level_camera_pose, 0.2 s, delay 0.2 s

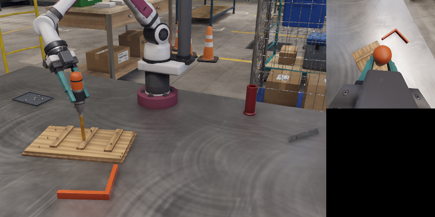R -254 379 932, 44 79 -43, -71 0 -71, 35. Camera 1318, 0 41 91, 100 1 0
R436595483544579457429500429035

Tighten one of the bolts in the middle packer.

R436595483544579457429500429000
